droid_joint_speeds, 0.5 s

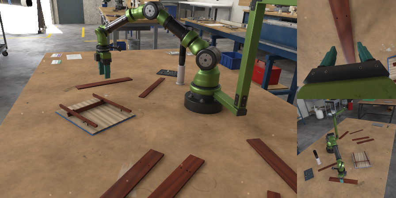R joints 43 52 0 66 -21 74 -81, 404 -370 51, -1 0 -100, -31 95 0, 66. Camera 472 911 459, -22 -89 -40, -97 23 2

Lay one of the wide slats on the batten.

[0.00, 0.02, 0.00, 0.00, 0.00, -0.01, 0.00, 0.32]
